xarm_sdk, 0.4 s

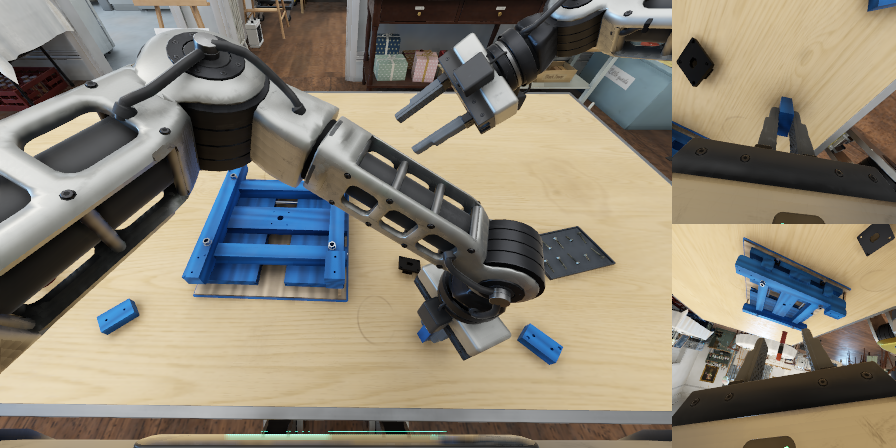R 472 -116 233, -3 75 -67, -84 -38 -39, 49. L 237 -153 38, 0 0 -100, -93 -37 0, 16. Base. Head 0 52. Camera 115 0 458, 61 0 -79, 0 -100 0
right.set_servo_cartesian([471.6, -116.4, 233.3, -149.8, 39.6, -45.0])
right.set_gripper_position(376)
left.set_servo_cartesian([237.2, -152.8, 38.4, -179.8, 0.1, -68.3])
left.set_gripper_position(121)
base.move(0.0, 0.0, 0.0)
head.move(0.1, 52.1)

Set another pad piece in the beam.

right.set_servo_cartesian([471.7, -116.4, 233.2, -149.7, 39.6, -44.9])
left.set_servo_cartesian([237.7, -153.5, 42.1, -179.8, 0.1, -68.3])
left.set_gripper_position(0)
